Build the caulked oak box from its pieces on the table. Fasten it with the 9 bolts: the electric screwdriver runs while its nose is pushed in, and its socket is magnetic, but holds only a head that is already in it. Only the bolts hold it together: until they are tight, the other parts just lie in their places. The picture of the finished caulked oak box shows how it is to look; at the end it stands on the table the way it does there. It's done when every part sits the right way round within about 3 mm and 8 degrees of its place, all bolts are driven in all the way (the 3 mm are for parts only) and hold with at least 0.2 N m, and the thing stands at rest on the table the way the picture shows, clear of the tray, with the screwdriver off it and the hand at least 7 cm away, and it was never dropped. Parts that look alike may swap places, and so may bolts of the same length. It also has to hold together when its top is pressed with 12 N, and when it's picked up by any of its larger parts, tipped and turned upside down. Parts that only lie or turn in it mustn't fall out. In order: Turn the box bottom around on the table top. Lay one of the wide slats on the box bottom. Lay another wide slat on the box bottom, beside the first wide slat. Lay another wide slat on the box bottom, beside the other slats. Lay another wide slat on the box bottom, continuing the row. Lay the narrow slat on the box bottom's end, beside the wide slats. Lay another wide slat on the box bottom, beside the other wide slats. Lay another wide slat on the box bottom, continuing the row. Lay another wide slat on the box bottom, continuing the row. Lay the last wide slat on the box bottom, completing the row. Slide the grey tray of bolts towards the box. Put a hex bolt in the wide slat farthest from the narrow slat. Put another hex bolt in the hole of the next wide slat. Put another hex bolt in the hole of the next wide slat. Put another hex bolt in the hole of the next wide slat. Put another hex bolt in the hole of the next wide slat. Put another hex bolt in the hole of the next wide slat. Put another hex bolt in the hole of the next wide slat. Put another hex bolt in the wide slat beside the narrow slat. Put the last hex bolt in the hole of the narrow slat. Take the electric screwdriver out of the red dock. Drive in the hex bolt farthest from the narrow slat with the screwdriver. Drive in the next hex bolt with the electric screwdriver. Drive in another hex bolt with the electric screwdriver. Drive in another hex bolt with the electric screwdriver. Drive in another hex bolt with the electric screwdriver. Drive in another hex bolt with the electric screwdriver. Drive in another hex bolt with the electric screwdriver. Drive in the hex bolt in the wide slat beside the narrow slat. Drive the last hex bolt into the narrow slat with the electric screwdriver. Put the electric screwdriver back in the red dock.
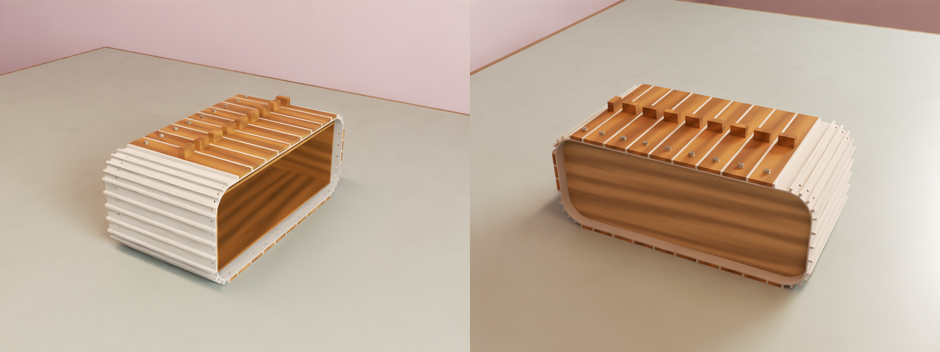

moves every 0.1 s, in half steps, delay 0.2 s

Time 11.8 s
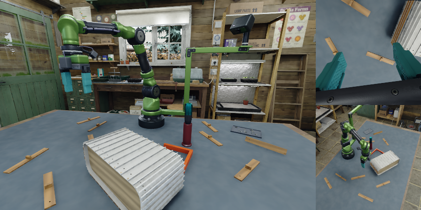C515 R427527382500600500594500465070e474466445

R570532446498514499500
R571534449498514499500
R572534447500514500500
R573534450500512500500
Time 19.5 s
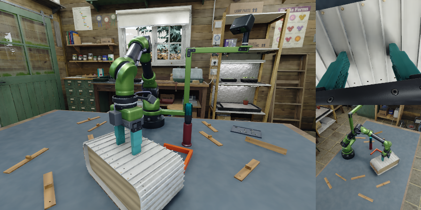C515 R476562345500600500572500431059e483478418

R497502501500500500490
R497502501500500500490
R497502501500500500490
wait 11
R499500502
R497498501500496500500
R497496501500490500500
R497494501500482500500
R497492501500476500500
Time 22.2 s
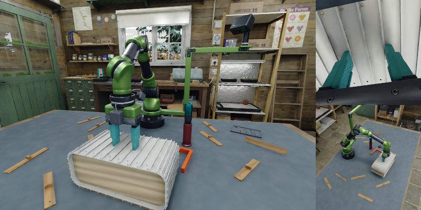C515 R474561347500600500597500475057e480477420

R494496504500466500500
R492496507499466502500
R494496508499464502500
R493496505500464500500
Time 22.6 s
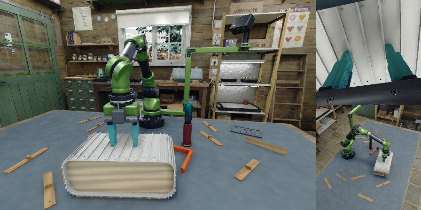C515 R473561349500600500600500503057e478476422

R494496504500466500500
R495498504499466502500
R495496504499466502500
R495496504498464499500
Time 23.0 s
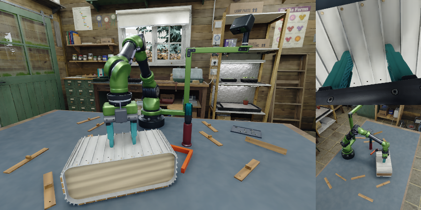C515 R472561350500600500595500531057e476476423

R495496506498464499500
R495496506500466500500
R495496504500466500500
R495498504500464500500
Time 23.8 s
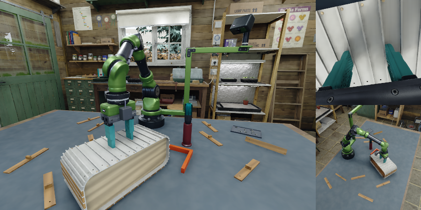C515 R469561352500600500564500577057e473475425

R494496504500464500500
R495498504500466500500
R497498505500466500500
R495496506500464500500e486500506
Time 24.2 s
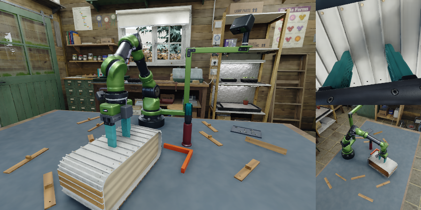C515 R468561353500600500539500592057e471475426

R493498505500464500500
R493498505498466499500
R495498506498466499500
R494496508500466500500
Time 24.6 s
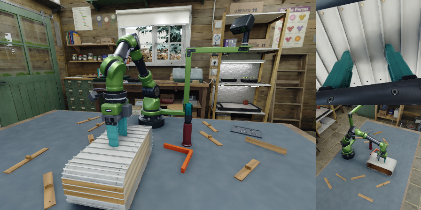C515 R467561355500600500512500599057e469475427

R495496506501464498500
R495496504501464498500
R495496504500466500500
R495498506500466500500
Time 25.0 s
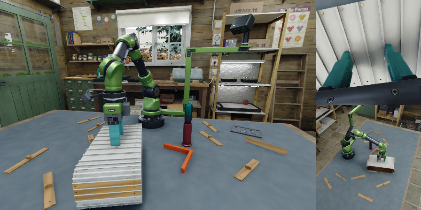C515 R465561356500600500483500599057e467475429

R495498504498466499500
R496498503498466499500
R496498503500470500500
R498500504501476498500
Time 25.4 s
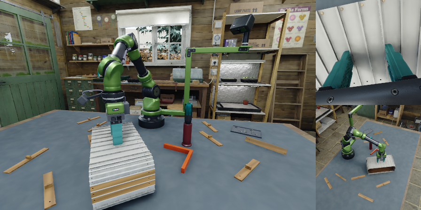C515 R464561357500600500457500590057e465475430

R497500501501484498500
R497502501500490500500
R500502500500494500500
hold
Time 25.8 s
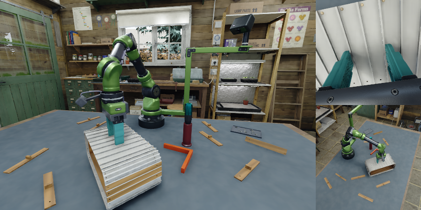C515 R464562358500600500443500582057e464475430

R500500500
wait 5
R500502500500500500514
R500502500500500500510
hold
hold
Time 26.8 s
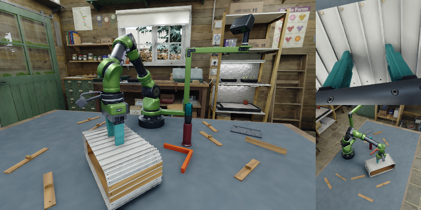C515 R464562358500600500441500581057e464475430

hold
R502502501
hold
hold
hold
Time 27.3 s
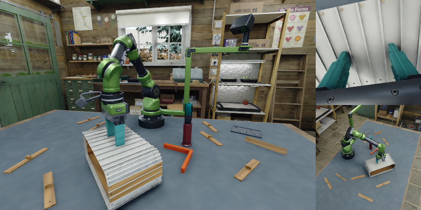C515 R464562358500600500441500581067e464475430

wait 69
R500500500
R500496500
R502488501
R506478501
R516468504500502500500
R537460508500506500500
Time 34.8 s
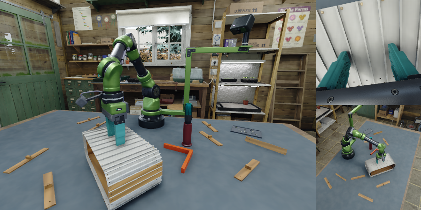C515 R464560358500600500441500581067e465474431

R555458510500508500500
R571460514500510500500
R582462520500510500463
R586462526500508500500
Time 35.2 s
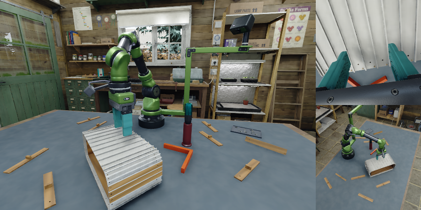C515 R474552360500600500445500584067e471470435

R586464530500506500500
R586466533500506500500
R586468533501506498500
R585470537501506498500
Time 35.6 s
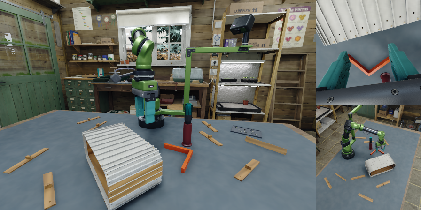C515 R493543366500600499450500587059e480466441

R584474543500506500500
R585476546500504500500
R586476546501504498500
R587478549501506498500
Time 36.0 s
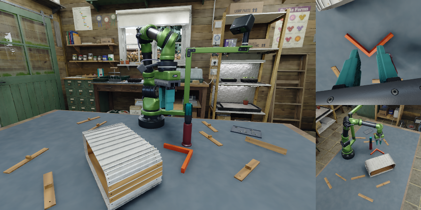C515 R512537375500600499454500589030e486463447

R589480550502506501500
R589480550502504501500
R589484550500504500500
R581494553501506498500
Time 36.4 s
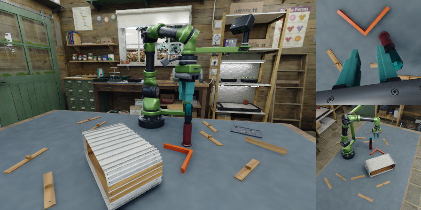C515 R532532386500600500458500591030e491462451

R573506555501506498500
R570520556500504500500
R567534554500504500500
R559548552501506498500
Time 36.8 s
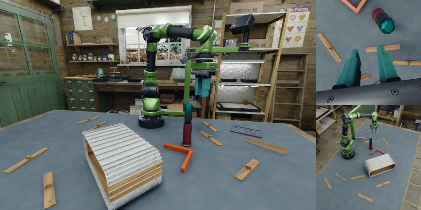C515 R549532398500600500462500592030e494462450

R550562548501506498500
R541574543500504500500
R533584537500504500500e516514459
R521588529
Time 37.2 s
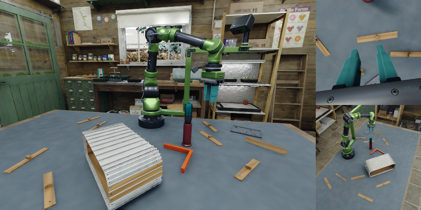C515 R562544409500600500465500594030e498464445

R515590523499502497500
R511588517
R508582511500502500500
R504568505
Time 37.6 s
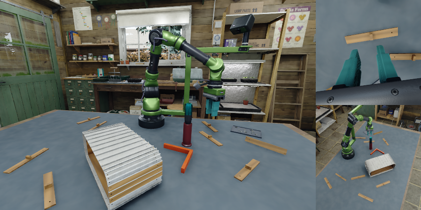C515 R566564416500600500467500594030e503469435

R503556504
R502544501
R500534500
R500522500
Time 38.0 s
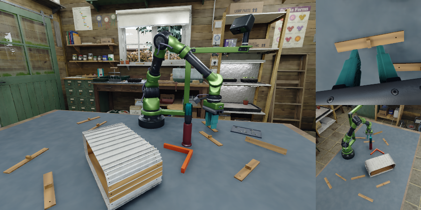C515 R567579417500600500468500595030e508473428

R500514500
R500506500
hold
hold
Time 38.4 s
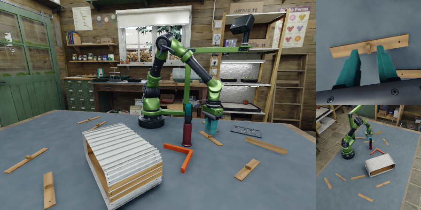C515 R567583417500600500468500595030e510475427

hold
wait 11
R500500500500502500500
hold
hold
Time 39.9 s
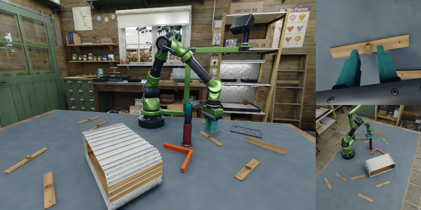C515 R567583417500600500468500595030e509475427

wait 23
R500504500
R500508500
R502514501
R502520501500498500500
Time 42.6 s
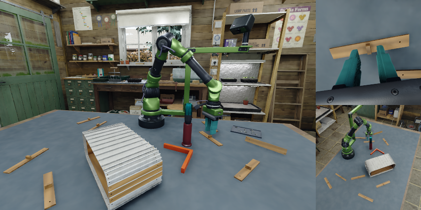C515 R567584417500600500469500595030e510475426

R502522501
R502522501
R501518498
R501512498
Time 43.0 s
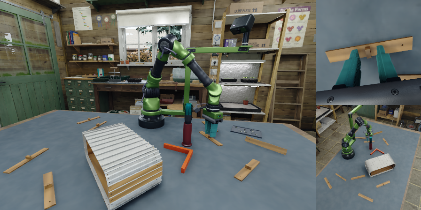C515 R568589417500600500468500595030e512477424

R500508500
hold
hold
R500498500500500500470
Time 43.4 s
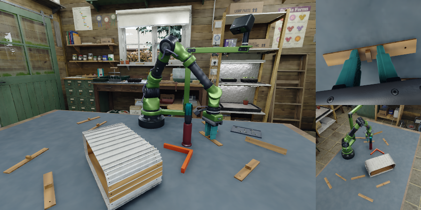C515 R568591417500600500468500595030e513478424

hold
R500500500
hold
hold
hold
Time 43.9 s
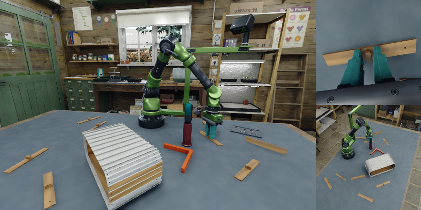C515 R568591417500600500468500595008e513478424

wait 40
R500496500
R499490502
R500472500
R501454498
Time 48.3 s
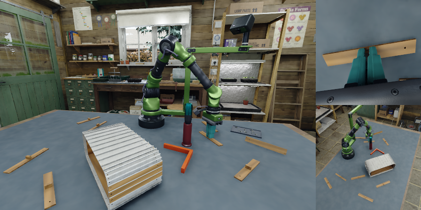C515 R568590417500600500468500595007e513478424

R499436493500504500500
R496424491501508498500
R491416487501514498500
R489412478500522500500
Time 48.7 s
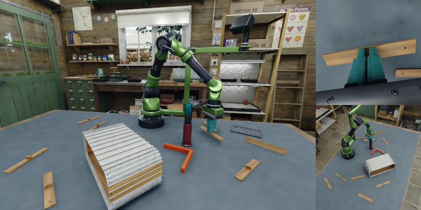C515 R567578416500600500470500595007e506472430

R484414465500528500500
R479420453501534498500
R469434442501538498500
R459448434501538498500
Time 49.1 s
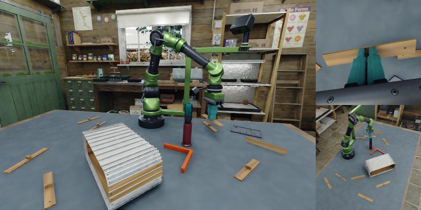C515 R564559410501600500488500599007e500466440

R451460430499536497500
R444470424499536497500
R442480425499534497500e480504487
R439488426499530497500
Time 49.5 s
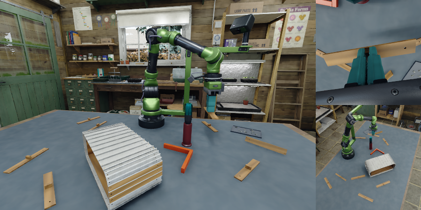C515 R555548395504600499516500599007e495465442

R436492427498528499500
R435496426498526499500
R430500426499524497500
R424500430499522497500
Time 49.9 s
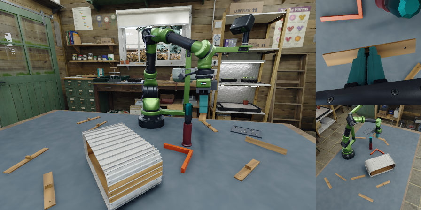C515 R541545378505600498539500592007e491466437

R422502433496522498500
R422504438496522498500
R421506444498520499500
R417508451499520497500
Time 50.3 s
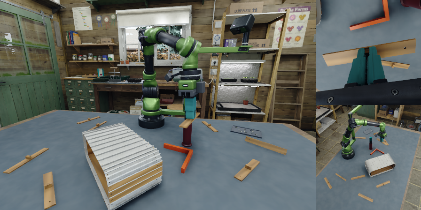C515 R524545363507600496555500584007e486469432

R416506453497520496500
R415506452496518498500
R413508451496518498500
R411514454496518498500
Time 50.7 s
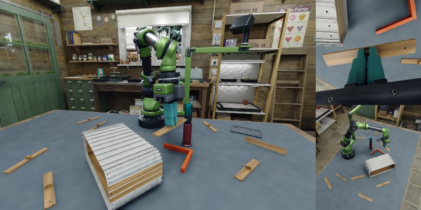C515 R506547351508599493567499574007e481472428

R413520460495518497500
R419522465495516497500
R435524473495514497500
R450526483495512497500
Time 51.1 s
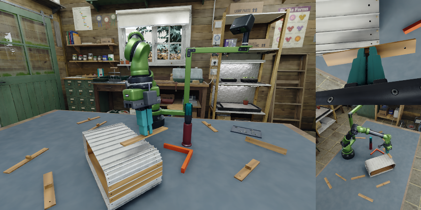C515 R486550342509599489576500565007e474477423

R469522491
R487516495498502499500
R496508498
hold
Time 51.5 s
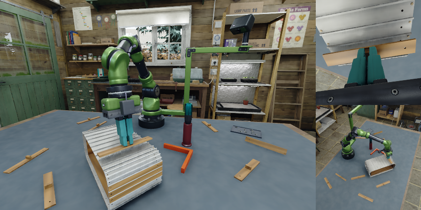C515 R477555338510599486581500559007e470479422

R500500500
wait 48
R502504501
R506508501500502500500
R509512500
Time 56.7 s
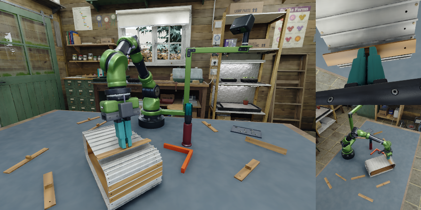C515 R476556338510598486581500559007e470479421

R507516499
R504514500498500499500
R499506502
R496502503502500501500
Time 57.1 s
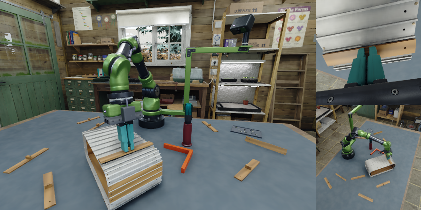C515 R478559338510598485581500558007e471479421

R496502503504500502500
R499502502508500506500
R499502502513500509500
R500504500517500511500
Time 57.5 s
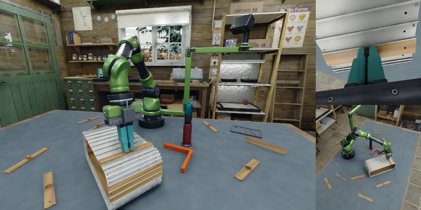C515 R478560339508599488581500558007e471480420

R501506498517500511500
R501508498512500508500
R503506499506500505500
R503506499503500504500
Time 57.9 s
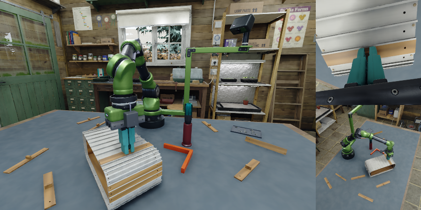C515 R478560338501600500581500558007e475484414

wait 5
R503506499500500500515
hold
hold
hold
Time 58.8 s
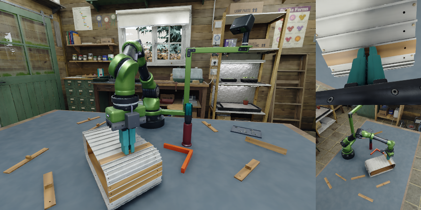C515 R478560338499600501581500558007e476484413

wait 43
R500500500
R500496500
R498488499
R492476498498506499500
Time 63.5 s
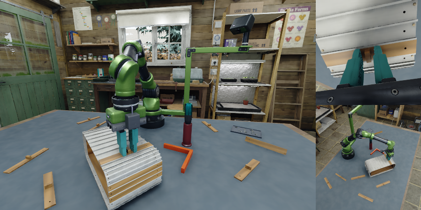C515 R478561338499600501581500558022e475484413

R484468496498514499500
R467462494500526500500
R449464494500538500508
R434472493500546500500
